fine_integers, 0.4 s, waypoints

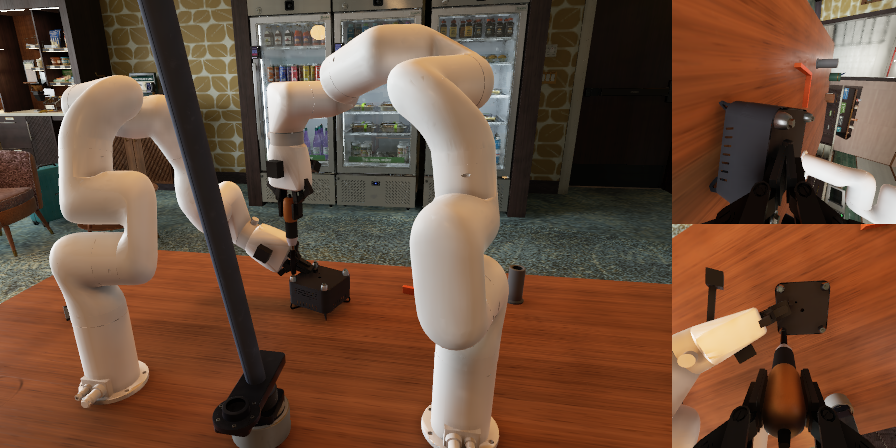R 399 58 274, 0 1 -100, -41 -91 -1, 34. L 449 51 99, -4 -89 -46, -2 -46 89, 4. Camera -569 -264 582, 92 20 -33, 21 -98 -2
39906,5837,27353,-30663,6553,24,3380,44949,5082,9859,20518,-410,-244,385

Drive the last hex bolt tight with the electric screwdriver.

38703,2710,29534,-31003,5276,48,0,44802,5096,9461,20586,-383,-270,556
